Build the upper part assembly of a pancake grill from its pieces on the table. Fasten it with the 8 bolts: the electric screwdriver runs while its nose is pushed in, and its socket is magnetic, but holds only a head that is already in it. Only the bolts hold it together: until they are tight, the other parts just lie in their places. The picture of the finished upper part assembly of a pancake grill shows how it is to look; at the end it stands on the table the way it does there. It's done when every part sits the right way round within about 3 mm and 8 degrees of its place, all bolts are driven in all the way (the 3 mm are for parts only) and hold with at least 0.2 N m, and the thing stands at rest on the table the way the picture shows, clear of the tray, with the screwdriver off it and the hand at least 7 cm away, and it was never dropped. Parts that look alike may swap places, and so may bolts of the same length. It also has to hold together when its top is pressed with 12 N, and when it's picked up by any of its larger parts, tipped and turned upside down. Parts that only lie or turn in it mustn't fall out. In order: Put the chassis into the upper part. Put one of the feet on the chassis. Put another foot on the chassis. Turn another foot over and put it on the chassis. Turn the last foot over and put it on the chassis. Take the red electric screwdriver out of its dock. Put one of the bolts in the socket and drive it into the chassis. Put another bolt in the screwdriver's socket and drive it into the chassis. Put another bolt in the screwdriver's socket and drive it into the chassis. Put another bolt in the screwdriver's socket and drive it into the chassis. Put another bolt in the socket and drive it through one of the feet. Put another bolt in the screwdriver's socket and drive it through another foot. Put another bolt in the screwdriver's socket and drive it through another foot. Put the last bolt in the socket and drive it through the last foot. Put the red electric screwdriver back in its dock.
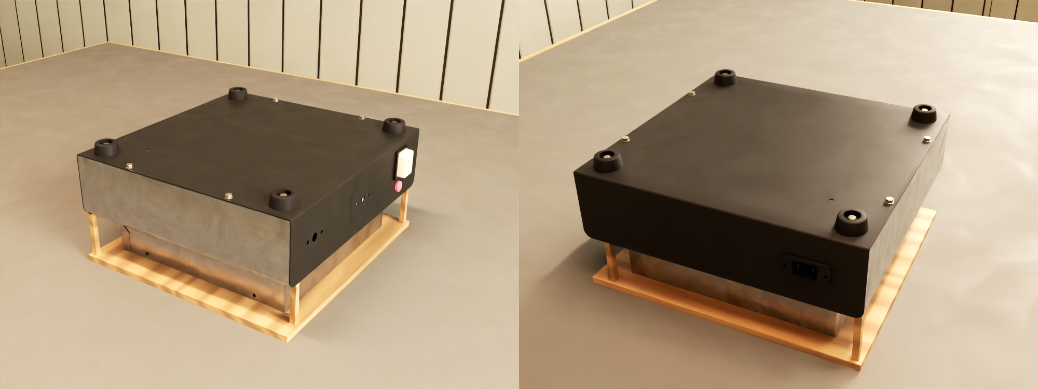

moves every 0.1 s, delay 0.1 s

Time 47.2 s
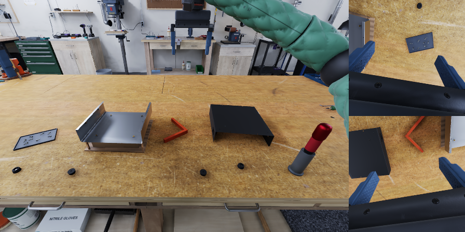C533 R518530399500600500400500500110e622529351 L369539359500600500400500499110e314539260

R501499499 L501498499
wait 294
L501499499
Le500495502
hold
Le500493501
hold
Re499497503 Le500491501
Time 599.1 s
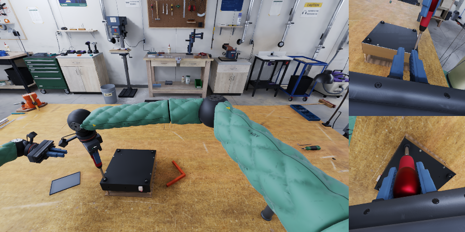C533 R415639368500600500429500570034e542570363 L368645382599517500500500400012e319593261

R501498498
hold
R501498498
hold
hold
hold
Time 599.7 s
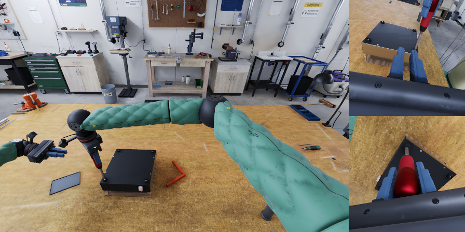C533 R415640368500600500429500570034e542571363 L368645382599517500500500400012e319593261

Re491498498
hold
R501497499
R501499500
R500498501
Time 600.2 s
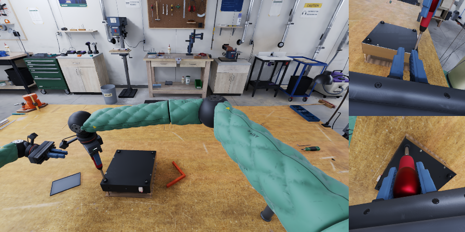C533 R415641368500600500429500570034e542571363 L368647382599517500500500400012e319594262

R500499500
R501500499
R501501499
R501501498
R501497499
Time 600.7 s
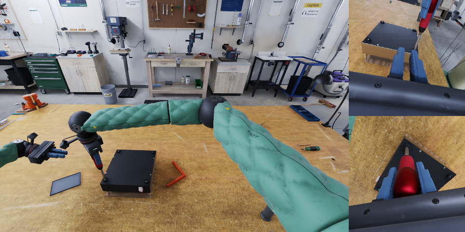C533 R415642369500600500429500570034e542571363 L368647382599517500500500400012e319594262

R501497499
R501498499
hold
hold
hold
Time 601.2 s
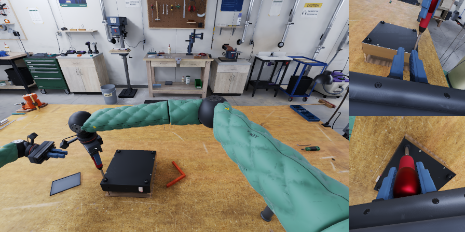C533 R415642369500600500429500570034e542571363 L368647382599517500500500400012e319594262

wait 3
R501498499
hold
R500498499
R500498498
R500498497
R501498497
R503498498
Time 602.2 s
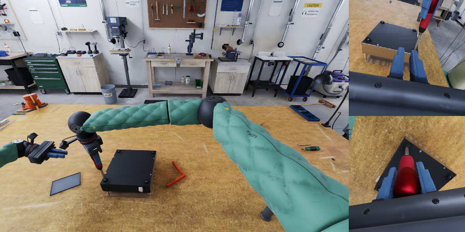C533 R415642368501600500429500570034e541571363 L368647382599517500500500400012e319594262

hold
R502498500
R501498501
R501498500
R501499498
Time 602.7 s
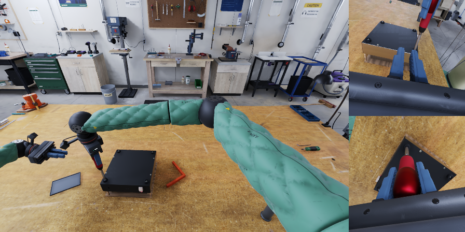C533 R415642369500600500429500570034e542571363 L368647382599517500500500400012e319594262

R501500498
R501501499
R501502499
R501502499
R501502499
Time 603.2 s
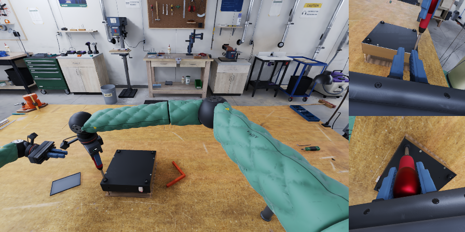C533 R415642369500600500429500570034e541571363 L368647382598517500500500400012e319594262

R501502499
hold
R501502499
hold
hold
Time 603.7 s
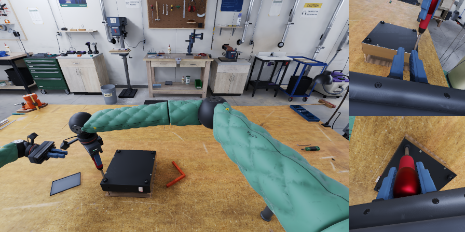C533 R415643369500600500429500570034e541572363 L368647382599517500500500400012e319594262

hold
R501502499
R501502498
hold
hold
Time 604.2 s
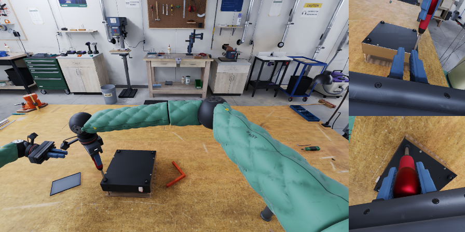C533 R415643369500600500429500570034e541572363 L368647382599517500500500400012e319594262

hold
hold
R501502499
hold
hold
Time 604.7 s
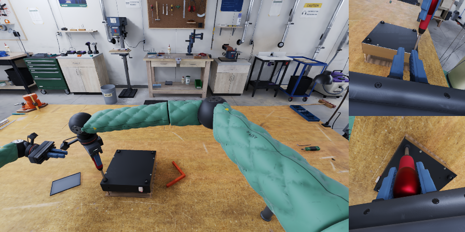C533 R415643369500600500429500570034e541572363 L368647382599517500500500400012e319594262

R501502498
hold
hold
R501502499
hold
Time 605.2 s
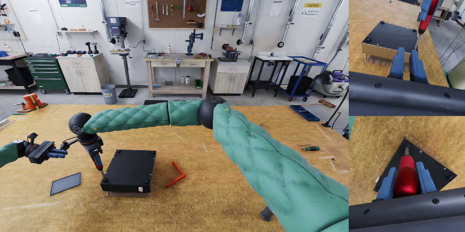C533 R415644369500600500429500570034e541572363 L368647382599517500500500400012e319594262

hold
hold
hold
hold
hold
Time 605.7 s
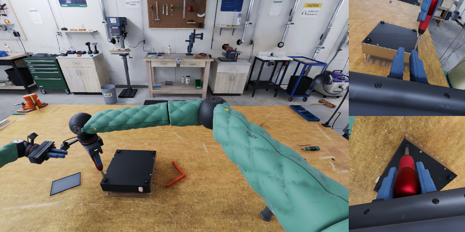C533 R415644369500600500429500570034e541572363 L368647382599517500500500400012e319594262

R501502498
hold
hold
hold
hold
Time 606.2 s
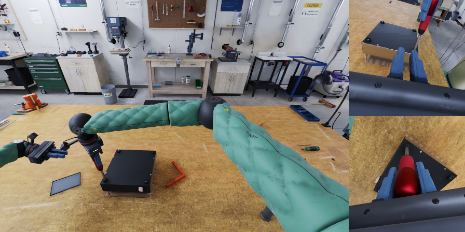C533 R415644369500600500429500570034e541572363 L368647382599517500500500400012e319594262

R501502499
hold
hold
hold
R501502498
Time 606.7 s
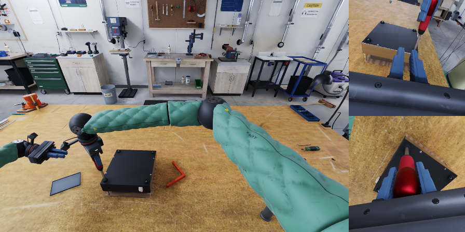C533 R415644369501600500429500570034e541572363 L368647382599517500500500400012e319594262

hold
hold
hold
R501502499
hold
hold
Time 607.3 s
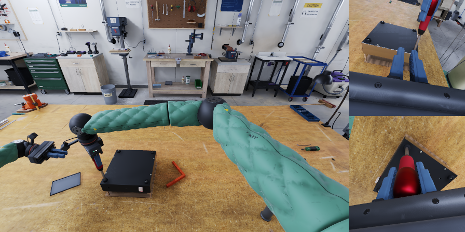C533 R415644369500600500429500570034e541572363 L368647382599517500500500400012e319594262

hold
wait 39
R501500498
R501496498
R501493498
R501491498
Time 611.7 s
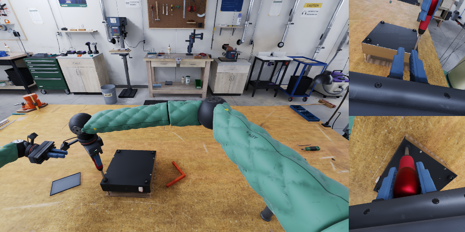C533 R415643369500600500429500570034e541572363 L368647382599517500500500400012e319594262

R501487498
R501486498
R502485499
R501482500
R500479508
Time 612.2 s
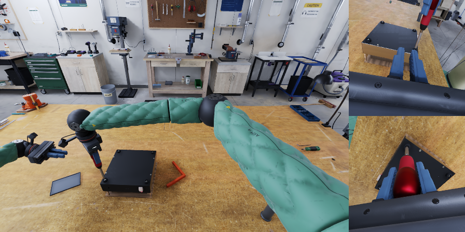C533 R415639368500600500429500570034e542569363 L368647382598517500500500400012e319594261

R498477519
R497488526
R497509526
R499521518
R500519507
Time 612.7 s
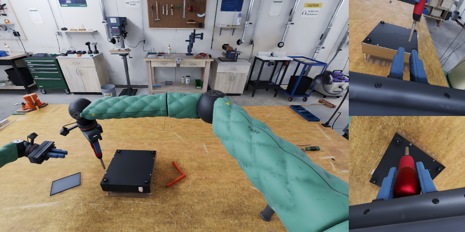C533 R414634378500600500429501570034e540567363 L368647382599517500500500400012e319594262

R501511500
hold
R502498499
hold
hold
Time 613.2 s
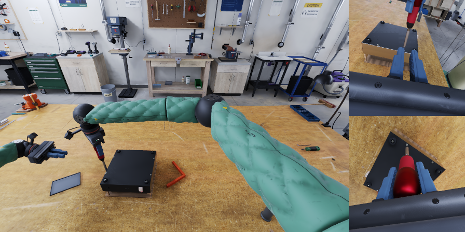C533 R413640380500600500429500570034e539570363 L368647382598517500500500400012e319593261

hold
hold
hold
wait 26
R501498498
R498502497
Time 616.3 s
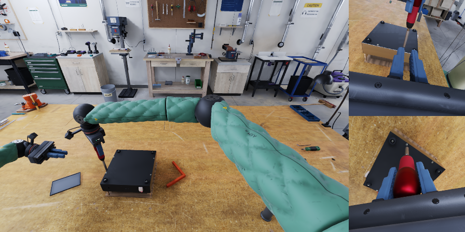C533 R413640381500600500429500570034e539570363 L368647382599517500500500400012e319594261

R497505496
R497506496
R499504498
R500501498
hold
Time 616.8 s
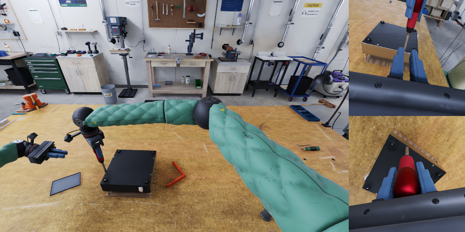C533 R412644380500600500429500570034e537572362 L368647382599517500500500400012e319594261

hold
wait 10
R501498499
R502499499
R502500499
R502500499
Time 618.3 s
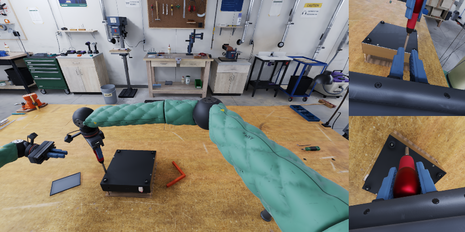C533 R412644380500600500429500570034e537572362 L368647382599517500500500400012e319594261

R501499499501500500500
R500499499
R500499498
R501499498
R502499498
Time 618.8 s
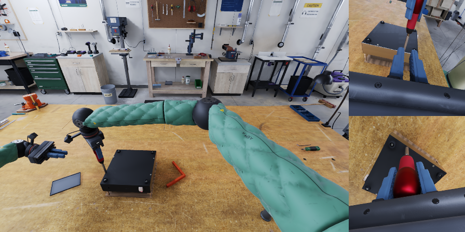C533 R412644380501600501429500570034e537572362 L368647382599517500500500400012e319594262

R503499499
R503499500
R502499501
R500499501
R499499500
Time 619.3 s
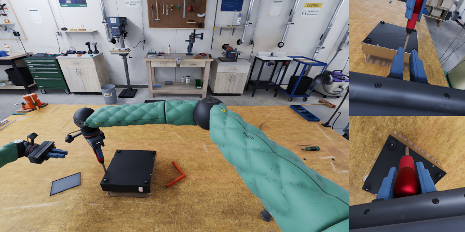C533 R412644380500600500429500570034e538572362 L368647382598517500500500400012e319594262

R499499498
R501499497
R502499497
R502500499
R502501500
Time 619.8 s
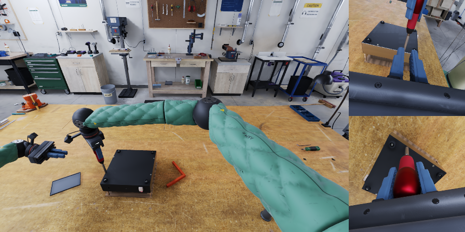C533 R412644380500600501429500570034e537572362 L368647382599517500500500400012e319594262

R501502500
R501503499
hold
R502502499
hold
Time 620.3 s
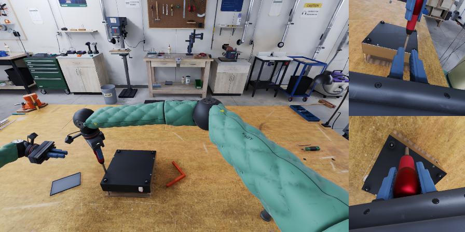C533 R412645380500600500429500570034e537573362 L368647382599517500500500400012e319594262

R502502499
hold
R501502499
hold
R501502499
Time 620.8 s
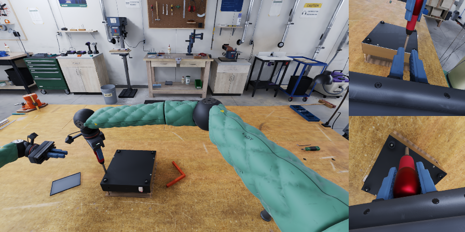C533 R412646380500600500429500570034e537573362 L368647382598517500500500400012e319594262

hold
hold
R501502499
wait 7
R501500499
R502495499
R502490499
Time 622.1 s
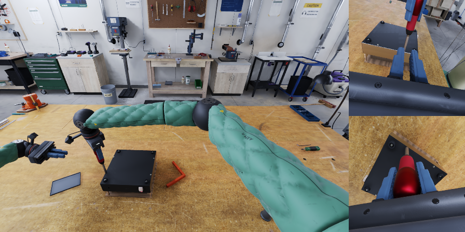C533 R412646380500600500429500570034e537573362 L368647382599517500500500400012e319594262

R502486499
R504478500
R511471503
R522467508
R534470513
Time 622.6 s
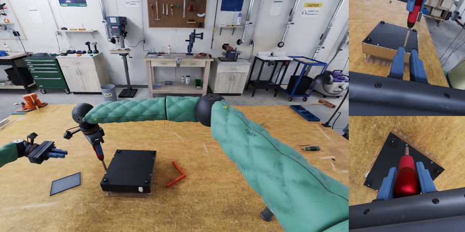C533 R414638380500600501429500570034e540568363 L368647382599517500500500400012e319593261

R543475517 L502498499
R548483519
R549488520
R550491521
R550493520
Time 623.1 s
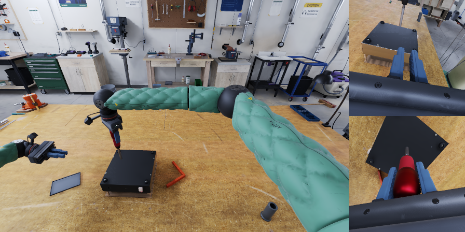C533 R435627390500600501429499570034e561562366 L368647382598517500500500400012e319594261

R551496520
R551500520
R550505520
R548511519
R541520516
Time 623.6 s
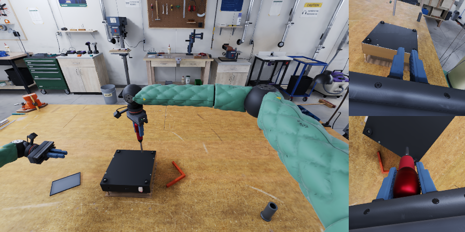C533 R461627402500600501429499570034e584562365 L367647382598517500500500400012e319594261

R532527512
R516525505
R505517500
R500508499
hold
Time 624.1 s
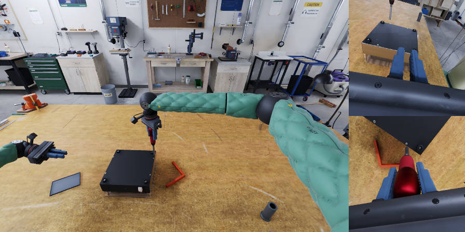C533 R474639407500600500429500570034e593568363 L367647382598517500500500400012e318594261

hold
hold
hold
hold
hold
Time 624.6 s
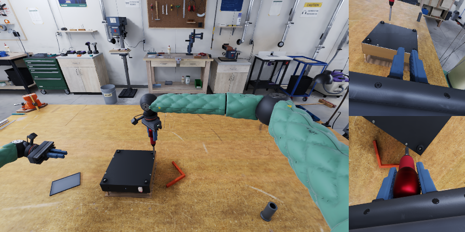C533 R474640407500600501429500570034e593569363 L367647382598517500500500400012e318594261

hold
hold
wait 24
R500500497
R498503494
R497505494
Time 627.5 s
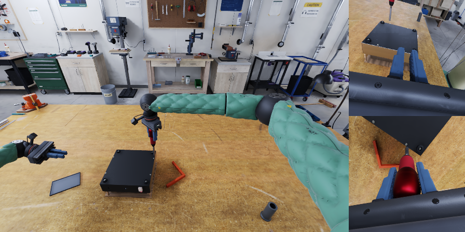C533 R474641407500600501429500570034e593569363 L367647382599517500500500400012e318594261

R498505496
R499503498
hold
hold
hold
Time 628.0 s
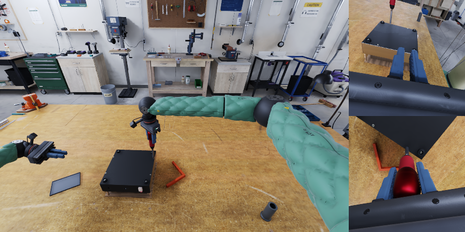C533 R473644406500600501429500570034e592570363 L367647382599517500500500400012e318594261

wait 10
R501498499
R501500499
R501501499
hold
hold
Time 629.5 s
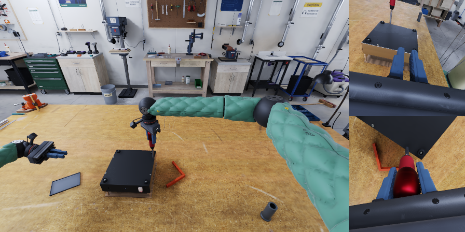C533 R473644406500600501429500570034e592571363 L367647382599517500500500400012e318594261

R500498498
hold
R501498497
R502498497
R503498498
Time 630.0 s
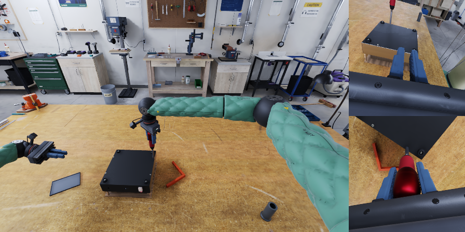C533 R473644406500600501429499570034e592571363 L367647382599517500500500400012e318594261

R502498500
R501498501
R499498500
R498498498
R499498497
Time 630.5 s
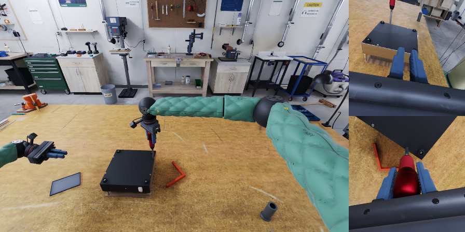C533 R472644406501600500429500570034e591571363 L367647382598517500500500400012e318594261

R501498497
R503499498
R502500499
R501501499
R501502499
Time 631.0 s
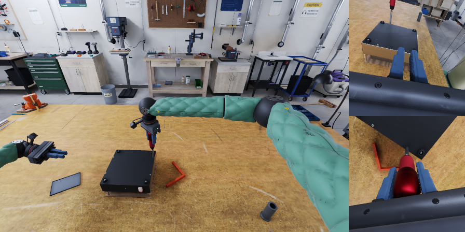C533 R472644406500600501429499570034e592571363 L367647382598517500500500400012e318594261

R501502498
R501501498
hold
R501501499
R501502499
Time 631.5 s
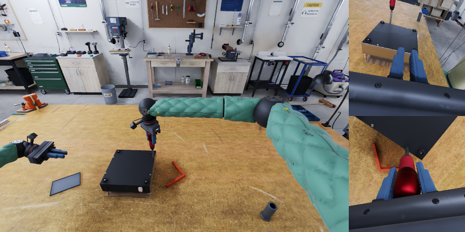C533 R473645406500600501429499570034e591571363 L367647382599517500500500400012e318594262

R501502498
R501502498
hold
hold
hold
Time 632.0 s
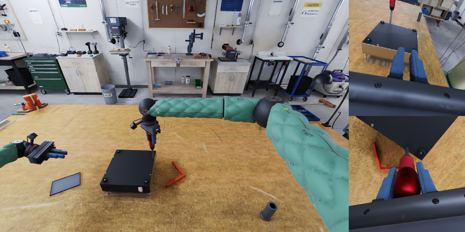C533 R472645406500600501429499570034e591571363 L367647382599517500500500400012e318594262

hold
hold
hold
hold
hold
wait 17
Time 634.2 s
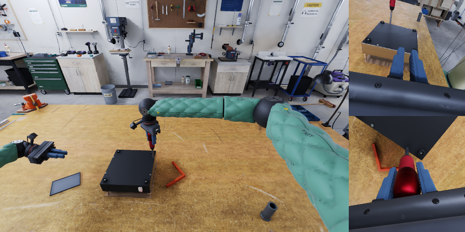C533 R472645406500600501429499570034e591571364 L367647382599517500500500400012e318594262

hold
hold
hold
hold
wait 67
R501499498
